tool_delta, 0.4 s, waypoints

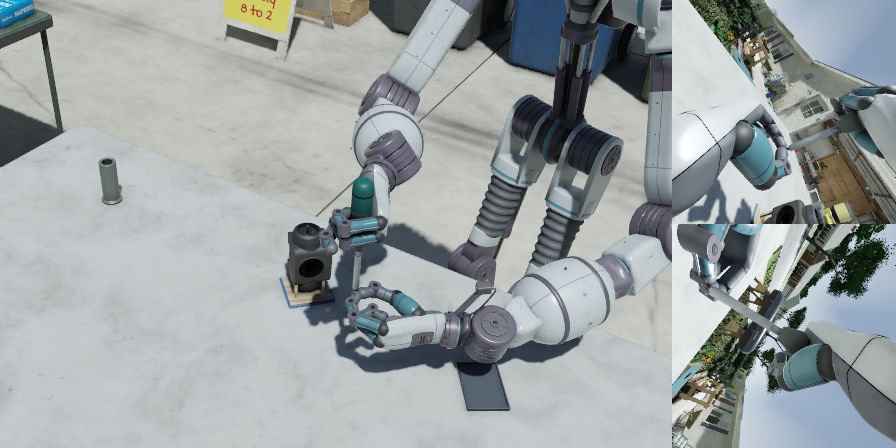R 12 793 1039, -86 0 -50, 50 -5 -86, 0, tips 48 76 128, 29 48 84, 8 47 83. L 82 954 1078, -77 -14 63, 64 -7 76, 0, tips 25 -51 133, 28 -66 135, 9 -55 82. Base. Camera 1112, 3 60 80, 100 -5 0

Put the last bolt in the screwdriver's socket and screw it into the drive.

R500500500500501500500t499504497i501507488m500507489 L504500501500500500500t501498499i500501500m500500500 B500500500
